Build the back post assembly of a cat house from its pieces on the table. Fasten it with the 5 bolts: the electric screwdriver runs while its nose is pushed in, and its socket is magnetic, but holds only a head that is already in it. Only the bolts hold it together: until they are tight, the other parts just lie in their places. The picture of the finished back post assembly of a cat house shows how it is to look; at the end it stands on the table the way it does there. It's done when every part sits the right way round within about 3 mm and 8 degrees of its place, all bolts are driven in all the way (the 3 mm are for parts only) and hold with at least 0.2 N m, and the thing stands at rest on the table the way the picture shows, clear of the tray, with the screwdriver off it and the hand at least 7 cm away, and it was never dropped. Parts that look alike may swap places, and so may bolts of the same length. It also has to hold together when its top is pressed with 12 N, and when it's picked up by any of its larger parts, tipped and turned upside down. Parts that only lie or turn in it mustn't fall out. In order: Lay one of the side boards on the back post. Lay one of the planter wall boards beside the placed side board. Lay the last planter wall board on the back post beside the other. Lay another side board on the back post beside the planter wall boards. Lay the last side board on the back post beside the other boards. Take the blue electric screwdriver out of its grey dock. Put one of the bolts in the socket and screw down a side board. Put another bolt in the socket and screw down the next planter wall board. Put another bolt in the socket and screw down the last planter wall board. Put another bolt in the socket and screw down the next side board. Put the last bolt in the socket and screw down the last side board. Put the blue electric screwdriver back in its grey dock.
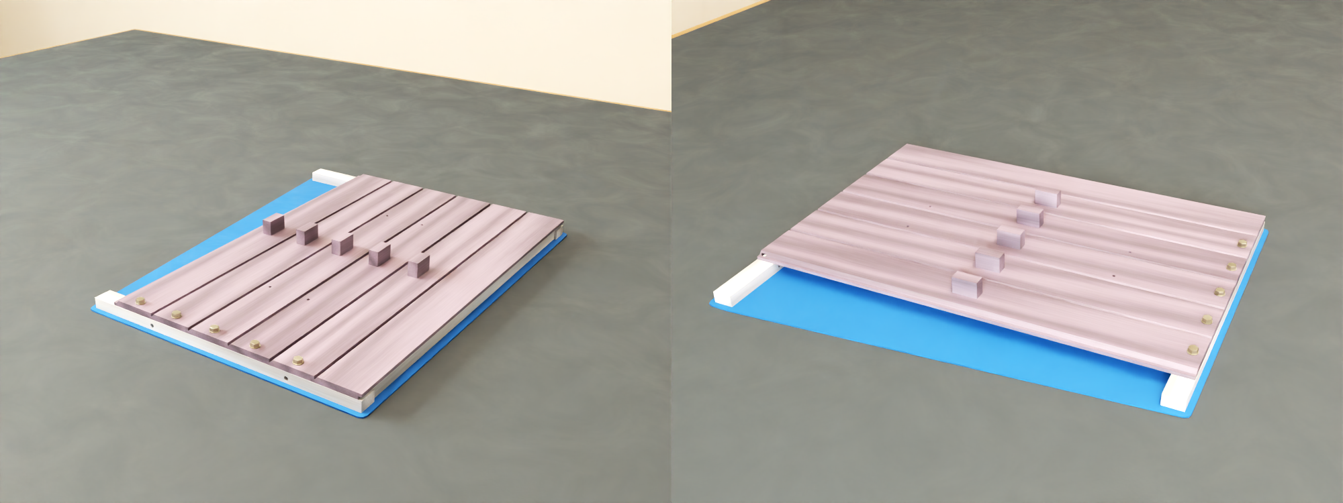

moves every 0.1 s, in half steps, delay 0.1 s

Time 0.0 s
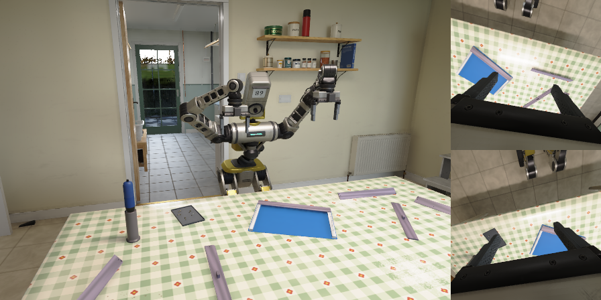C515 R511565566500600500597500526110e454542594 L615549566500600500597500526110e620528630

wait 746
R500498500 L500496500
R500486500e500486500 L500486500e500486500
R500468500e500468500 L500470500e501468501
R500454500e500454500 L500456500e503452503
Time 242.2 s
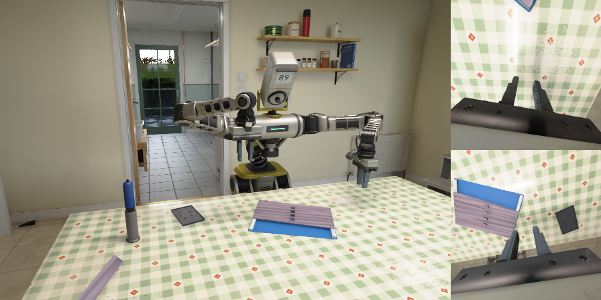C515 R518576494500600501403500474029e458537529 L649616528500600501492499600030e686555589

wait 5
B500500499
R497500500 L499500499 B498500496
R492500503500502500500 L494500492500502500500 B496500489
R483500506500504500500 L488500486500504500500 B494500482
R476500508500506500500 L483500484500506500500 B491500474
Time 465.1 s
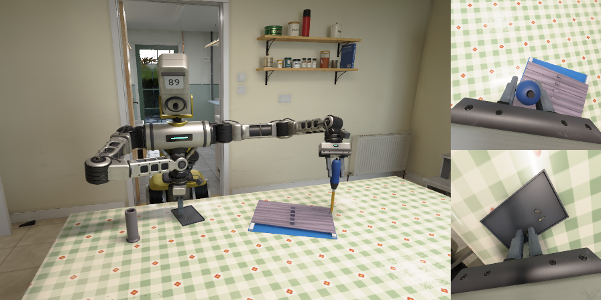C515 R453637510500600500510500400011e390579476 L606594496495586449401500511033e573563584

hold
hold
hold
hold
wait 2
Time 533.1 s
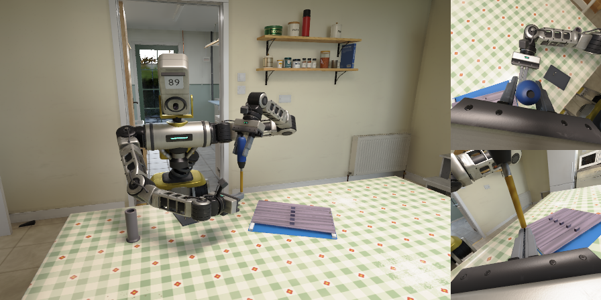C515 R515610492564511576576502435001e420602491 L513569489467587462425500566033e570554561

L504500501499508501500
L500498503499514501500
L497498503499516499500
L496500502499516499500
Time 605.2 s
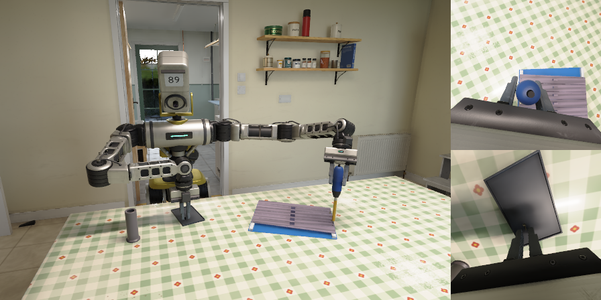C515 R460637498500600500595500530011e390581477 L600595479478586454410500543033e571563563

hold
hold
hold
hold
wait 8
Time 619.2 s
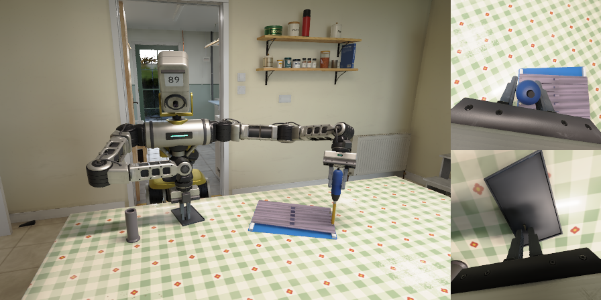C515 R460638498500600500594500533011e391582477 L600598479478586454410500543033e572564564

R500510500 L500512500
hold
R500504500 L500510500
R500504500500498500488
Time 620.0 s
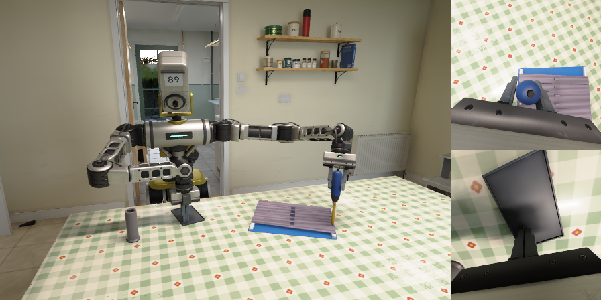C515 R460640498500600500594500534001e391582477 L600599480478586454410500543033e572565564

hold
hold
hold
hold
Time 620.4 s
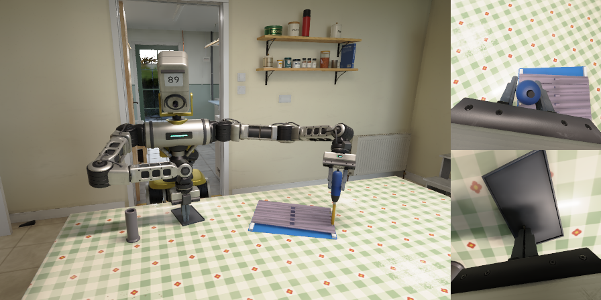C515 R460640498500600500594500534001e391582477 L600599480478586454410500543033e572565564

hold
L501510499
hold
hold
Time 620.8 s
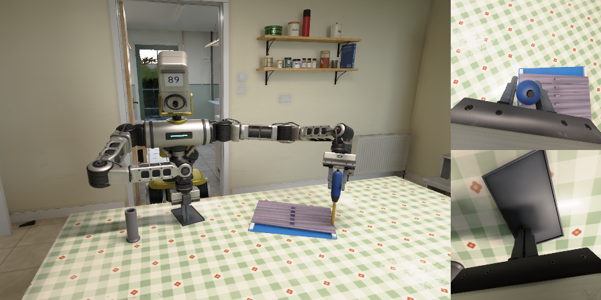C515 R460640498500600500594500534001e391582477 L600599480478586454410500543033e572565564

hold
hold
hold
L501510499
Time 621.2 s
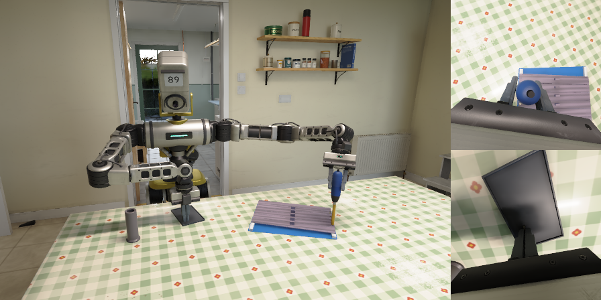C515 R460640498500600500594500534001e391582477 L600599480478586454410500543033e572565564

hold
hold
hold
L500510500
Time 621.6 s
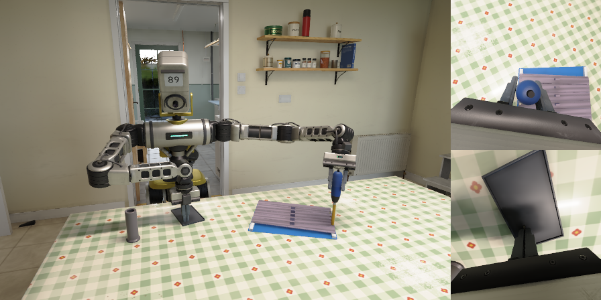C515 R460640498500600500594500534001e391582477 L600600480478586454410500543033e572565564

hold
hold
hold
hold
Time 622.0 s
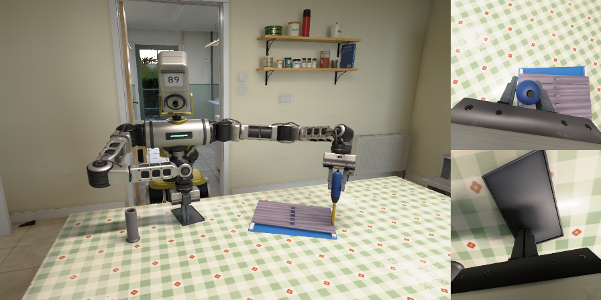C515 R460640498500600500594500534001e391582477 L600600480478586454410500543033e572565564

hold
L501510499
hold
hold
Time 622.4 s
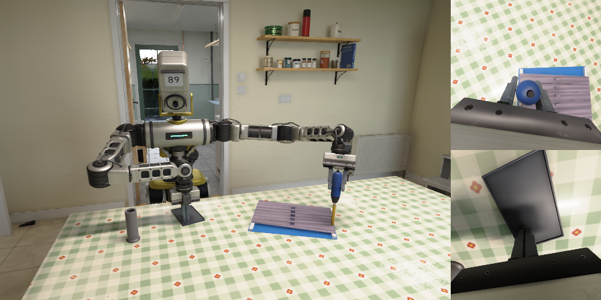C515 R460640498500600500594500534001e391582477 L600600480478586454410500543033e572565564

hold
hold
hold
hold
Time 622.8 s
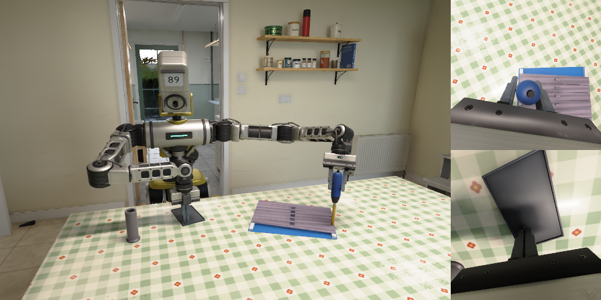C515 R460640498500600500594500534001e391582477 L600600480478586453409500542033e572565564

hold
hold
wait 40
L500508500
L500502500500496500500
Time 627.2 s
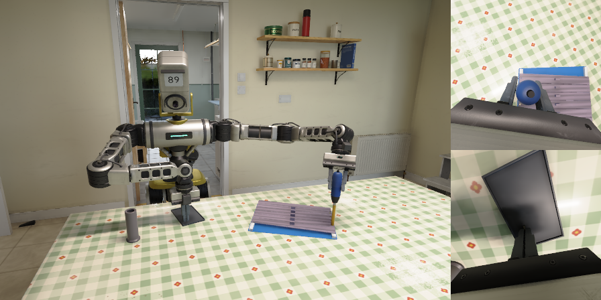C515 R460640498500600500594500534001e391582477 L600600480478586454410500543033e572565564

L500498500500492500500
L500498500
L499498499
L500494497
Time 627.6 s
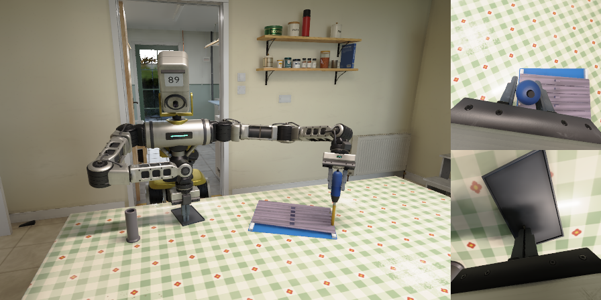C515 R460640498500600500594500534001e391582477 L600600480480586453408500540033e572565565

L500492497
L500488500
L500486500
hold
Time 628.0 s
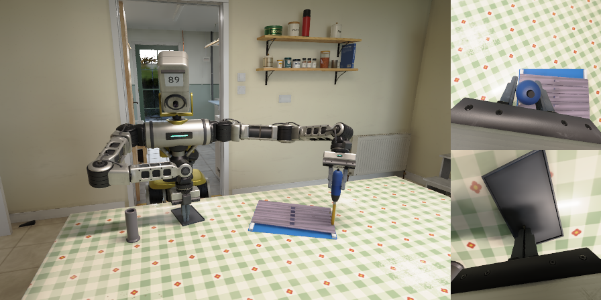C515 R460640498500600500594500534001e391582477 L600598479480586453408500540033e572564565

hold
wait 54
R500498500 L499494501
R500484500 L499480501
R506464500507504498500 L492464503
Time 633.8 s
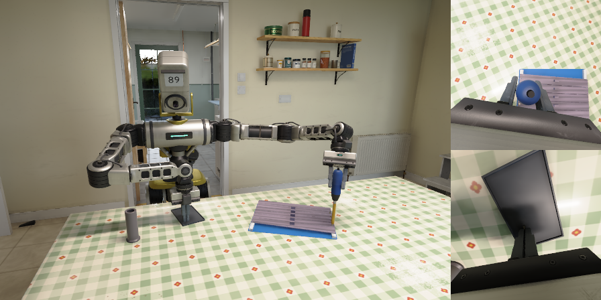C515 R460640498500600500594500534001e391582477 L600598479480586453408500540033e572564565

R524442501521512495500 L468448505500502500500
R548432501539522493500 L441444507500506500500
R571436501555532491500 L417452510500510500500
R586446499566536488500 L404460511500510500500
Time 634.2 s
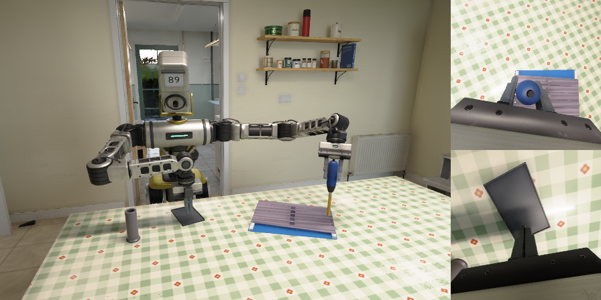C515 R467627498505598520597491522001e394580477 L591587481479586453409500542033e573562569

R590452497568538487500 L401462511500510500500
R589454496568540487500 L401460511501512501500
R589460493568540487500 L400460513500512503500
R592470490568540487500 L398458511499510501500
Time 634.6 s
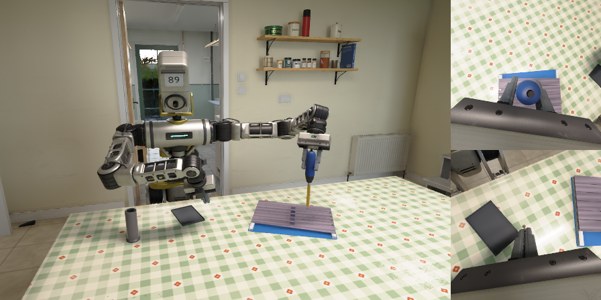C515 R484618498522579557598480490001e402585479 L573580483476586455412500548033e573561572

R590478489568540487500 L403458513500510500500e499486499
R590482486566540488500 L403460513501512501500
R584488483563538488500 L401462511501512501500
R575492485556534490500 L398462511500512500500
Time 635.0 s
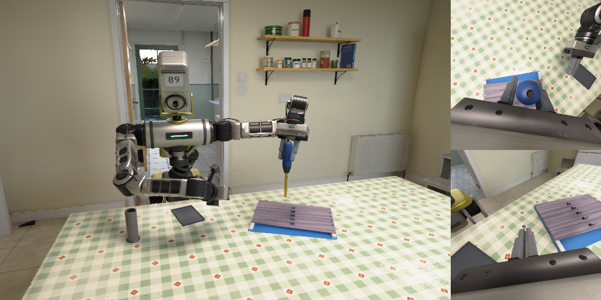C515 R506611495551536578586488450001e416595487 L549571486472586458417500556033e573558571

R553496487539526493500 L400462513499510501500
R532498492523516497500 L400462513499510501500e493478469
R515500495 L401464511500512500500
L408472510500510500500
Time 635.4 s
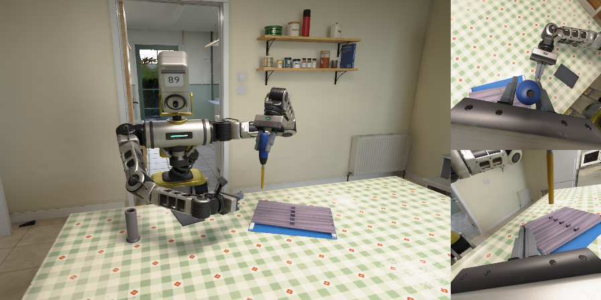C515 R516610493564514576577499436001e420599491 L530564488469586459421500561033e572556566

L427494508500508500500
R499500501500500500500 L452514504
L477526501500502503500
L493526499
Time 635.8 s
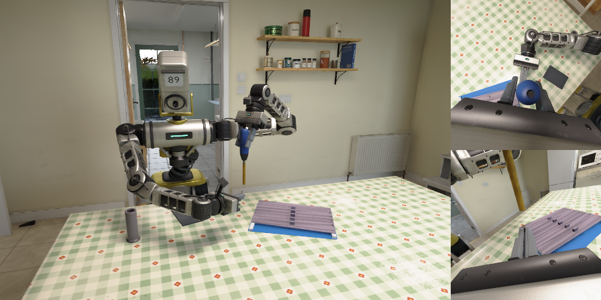C515 R516610492564513575576499435001e421599491 L514562490467586461425501566033e570553559

L500514500500502500500
hold
hold
hold
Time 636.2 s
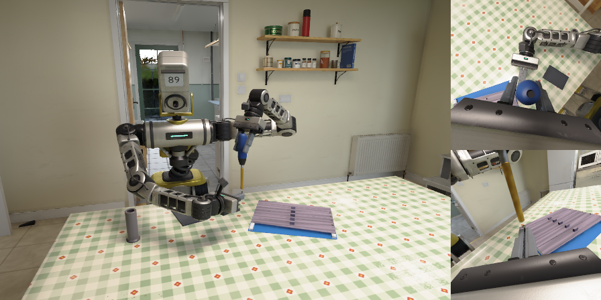C515 R516610492564513575576500435001e421599491 L513566490466586462425500567033e570554560

hold
hold
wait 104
L499502501500510500500
L497506500500522500500
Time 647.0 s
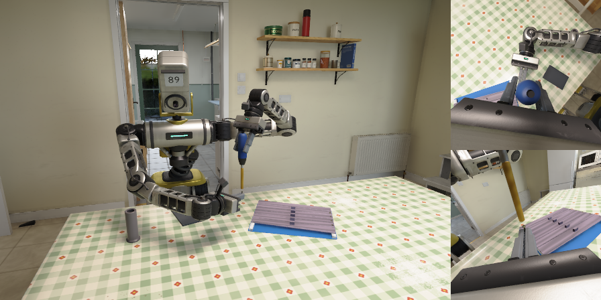C515 R516610492564513575576500435001e421599491 L513566490466586462426500567033e570554560

R500498500 L499508501500528500500
L499508501500530500500
L499506501500520500500
L499506501500508500500
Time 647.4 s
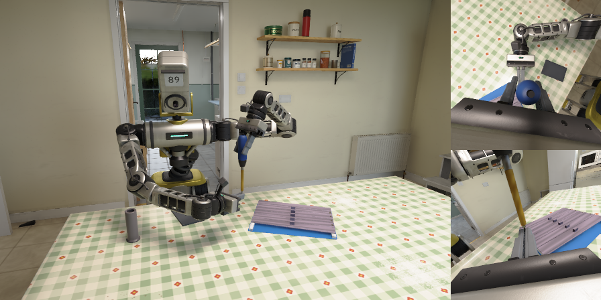C515 R516610492564513575576500435001e421599491 L513568490459586470441500581033e570556559

L500502500
L501500499
L501500499
L501500501
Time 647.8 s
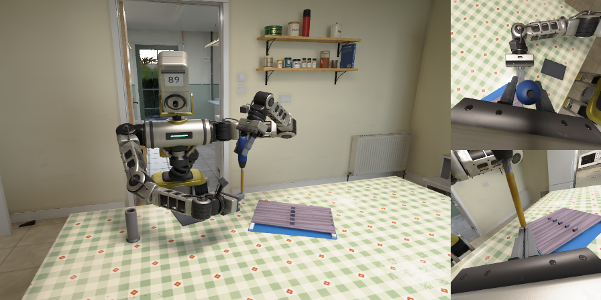C515 R516610492564513575576500435001e421599491 L513569490458586471442500581033e570557559

L500500503
L497500503500502500500
L496500502
L497500497500502500500
